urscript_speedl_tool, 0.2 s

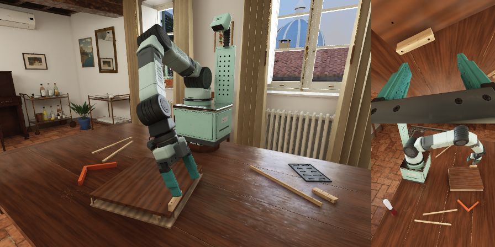R -2 302 508, 39 91 -16, 55 -8 83, 84. Camera 406, 0 24 97, 100 1 0

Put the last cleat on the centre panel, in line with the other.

speedl(in_tool([-0.176, 0.125, 0.042, 0.12, 0.21, 0.96]), a=5)
rq_move(13)
